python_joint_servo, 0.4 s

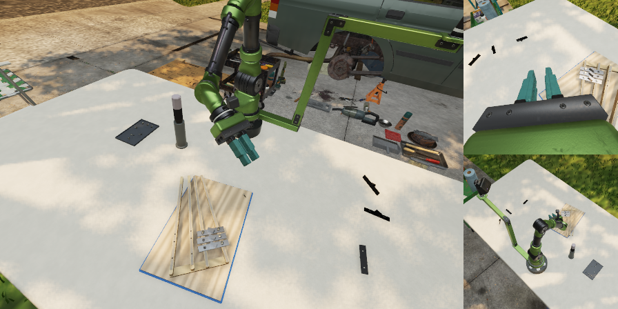R joints 9 7 6 136 65 64 26, 336 162 173, 29 80 -52, 94 -34 0, 21. Camera 721 275 562, -66 -29 -69, -47 88 8
arm.servo_j([0.150, 0.131, 0.103, 2.380, 1.130, 1.121, 0.456])
arm.gripper.move(0.021)

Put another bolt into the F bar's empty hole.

arm.servo_j([0.177, 0.343, 0.051, 2.421, 1.242, 1.359, 0.015])
